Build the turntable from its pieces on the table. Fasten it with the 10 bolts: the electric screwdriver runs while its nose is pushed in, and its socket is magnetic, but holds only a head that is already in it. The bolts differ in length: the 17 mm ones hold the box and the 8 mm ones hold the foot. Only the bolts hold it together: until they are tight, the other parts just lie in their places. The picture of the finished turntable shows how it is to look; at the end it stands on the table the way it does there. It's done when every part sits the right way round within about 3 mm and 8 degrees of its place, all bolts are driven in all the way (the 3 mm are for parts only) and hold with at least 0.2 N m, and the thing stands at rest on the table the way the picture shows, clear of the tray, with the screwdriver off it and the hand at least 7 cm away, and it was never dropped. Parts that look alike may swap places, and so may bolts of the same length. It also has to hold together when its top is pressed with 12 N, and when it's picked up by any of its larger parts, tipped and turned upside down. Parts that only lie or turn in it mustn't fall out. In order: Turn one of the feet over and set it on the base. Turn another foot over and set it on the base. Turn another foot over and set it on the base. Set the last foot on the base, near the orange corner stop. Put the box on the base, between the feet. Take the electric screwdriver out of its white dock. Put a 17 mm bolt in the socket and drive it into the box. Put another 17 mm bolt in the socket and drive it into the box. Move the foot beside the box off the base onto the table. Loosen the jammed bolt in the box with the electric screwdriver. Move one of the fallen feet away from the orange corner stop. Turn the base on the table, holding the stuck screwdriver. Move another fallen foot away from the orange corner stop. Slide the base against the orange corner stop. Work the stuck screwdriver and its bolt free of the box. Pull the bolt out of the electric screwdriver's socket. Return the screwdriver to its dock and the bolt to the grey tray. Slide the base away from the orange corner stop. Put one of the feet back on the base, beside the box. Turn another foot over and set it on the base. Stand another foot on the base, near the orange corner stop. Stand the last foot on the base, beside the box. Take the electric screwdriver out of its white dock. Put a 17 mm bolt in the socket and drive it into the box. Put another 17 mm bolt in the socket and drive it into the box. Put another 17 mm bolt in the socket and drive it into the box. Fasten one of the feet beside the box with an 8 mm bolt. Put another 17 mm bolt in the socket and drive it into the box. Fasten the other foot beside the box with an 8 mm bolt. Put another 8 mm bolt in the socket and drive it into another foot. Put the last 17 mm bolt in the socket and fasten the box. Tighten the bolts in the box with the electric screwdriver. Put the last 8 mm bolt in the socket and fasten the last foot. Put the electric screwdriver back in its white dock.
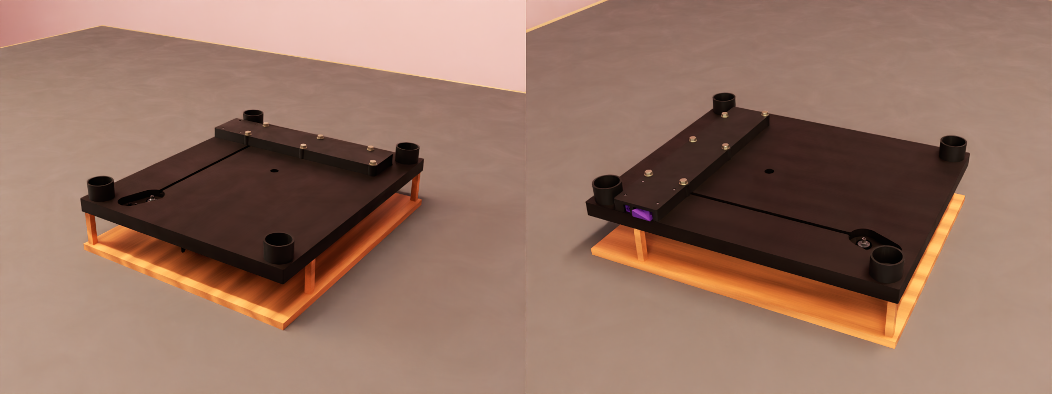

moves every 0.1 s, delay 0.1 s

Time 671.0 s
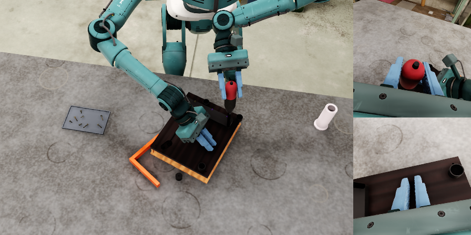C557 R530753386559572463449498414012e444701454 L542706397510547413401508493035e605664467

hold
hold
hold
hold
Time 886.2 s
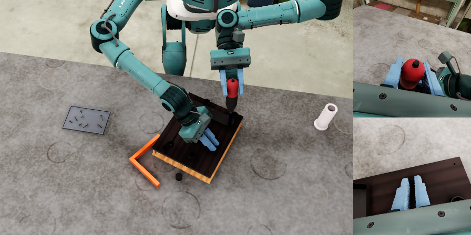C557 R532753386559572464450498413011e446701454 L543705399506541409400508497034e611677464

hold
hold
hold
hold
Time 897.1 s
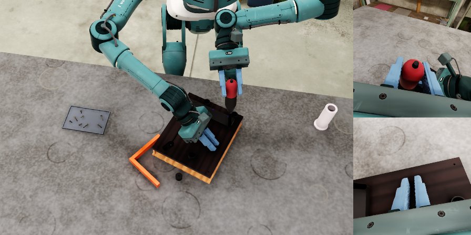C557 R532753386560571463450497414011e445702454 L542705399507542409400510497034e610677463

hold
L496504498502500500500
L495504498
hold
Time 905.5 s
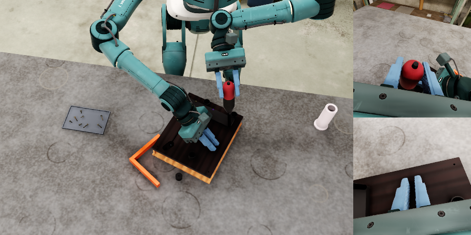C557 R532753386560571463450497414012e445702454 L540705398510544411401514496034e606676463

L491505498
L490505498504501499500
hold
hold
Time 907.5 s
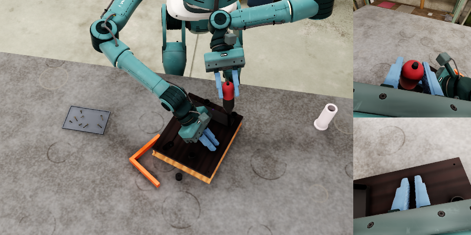C557 R532753386560571463450497414012e445702454 L540705397511545411401515495034e604676462

L490505498503502499500
L490505498
hold
hold
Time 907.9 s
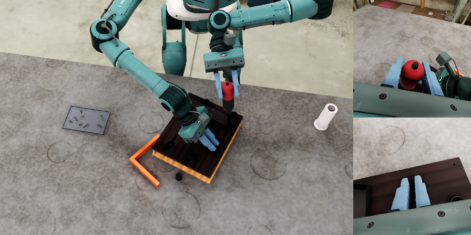C557 R532753386560571463450497414012e445702454 L540705397511546412401515495034e604676462

hold
hold
hold
hold
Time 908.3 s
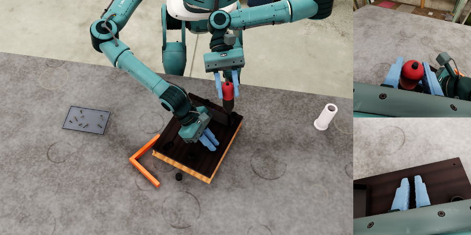C557 R532753386560571463450497414012e445702454 L540705397511546412401515495034e604676462

hold
hold
hold
hold
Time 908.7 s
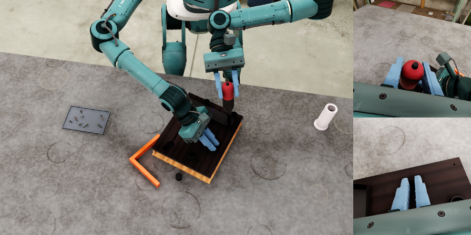C557 R532753386560571463450497414012e445702454 L540705397511546412401515495034e604676462

L489505498
hold
L488506498503502498500
L488506497
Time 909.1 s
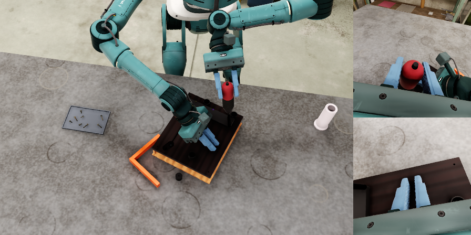C557 R532753386560571463450497414012e445702454 L539705397511546412401515495034e604676462

hold
hold
hold
L488506498
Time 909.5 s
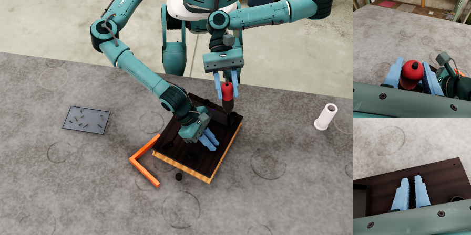C557 R532753386560571463450497414012e445702454 L539705397512546412401516495034e603676462

hold
hold
hold
hold
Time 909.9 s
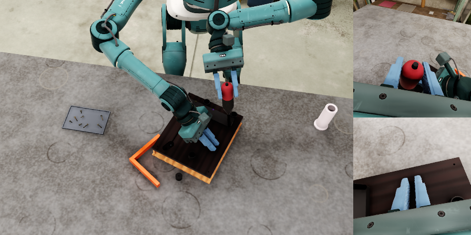C557 R532753386560571463450497414012e445702454 L539705397512546412401516495034e603676462

hold
hold
hold
hold
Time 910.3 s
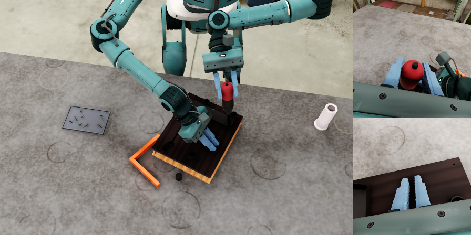C557 R532753386560571463450497414012e445702454 L539705397512546412401516495034e603676462

hold
hold
hold
hold
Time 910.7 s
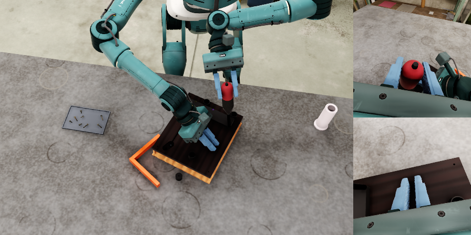C557 R532753386560571463450497414012e445702454 L539705397512546412401517495034e603676462

hold
hold
hold
hold
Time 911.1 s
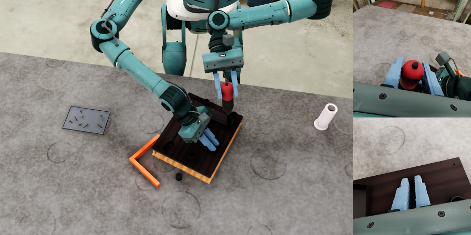C557 R532753386560571463450497414012e445702454 L539705397512546412401516495034e603676462

hold
hold
hold
hold
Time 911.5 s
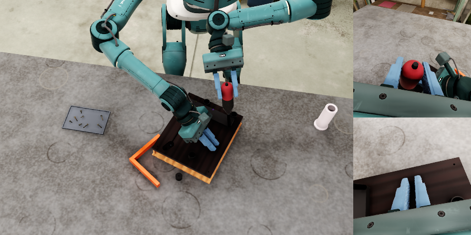C557 R532753386560571463450497414012e445702454 L539705397512546412401517495034e603676462

hold
hold
hold
hold
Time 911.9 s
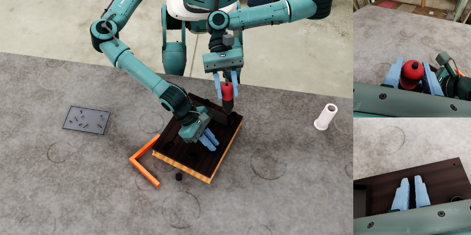C557 R532753386560571463450497414012e445702454 L539705397512546412401516495034e603676462

hold
hold
hold
hold
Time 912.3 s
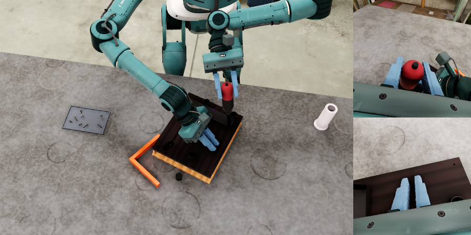C557 R532753386560571463450497414012e445702454 L539705397512546412401516495034e603676462

hold
hold
hold
hold
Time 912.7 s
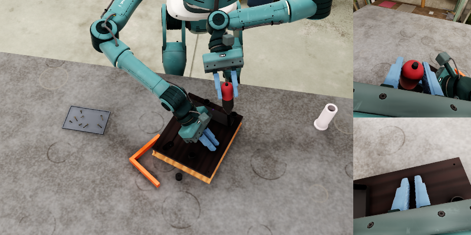C557 R532753386560571463450497414012e445702454 L539705397512546412401517495034e603676462

hold
hold
hold
hold
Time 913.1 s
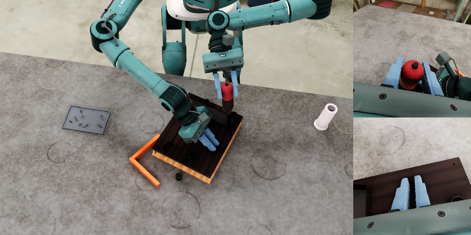C557 R532753386560571463450497414012e445702454 L539705397512546412401517495034e603676462

hold
hold
hold
hold
